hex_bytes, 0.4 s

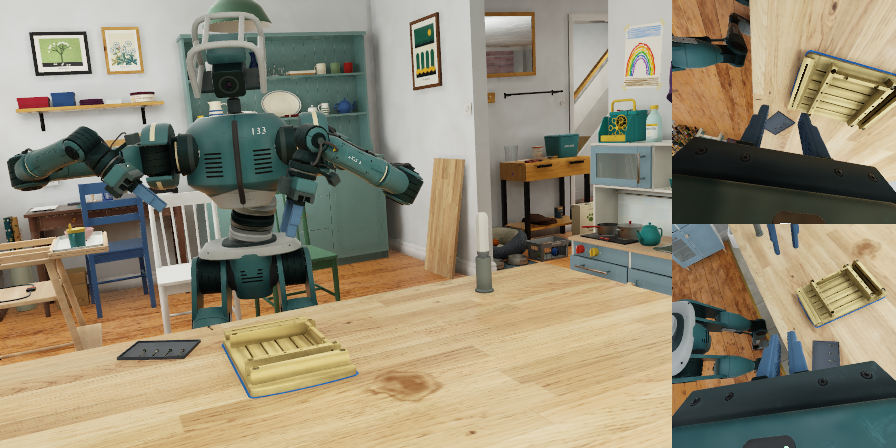R -406 145 1326, 70 71 8, 12 0 -99, 12. L -124 220 1319, -33 94 -4, 33 8 -94, 42. Base. Camera 447, -1 16 99, 100 8 0

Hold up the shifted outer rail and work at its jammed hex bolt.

800800800800800800E53697912BFF75BAAC80D9E9800800800
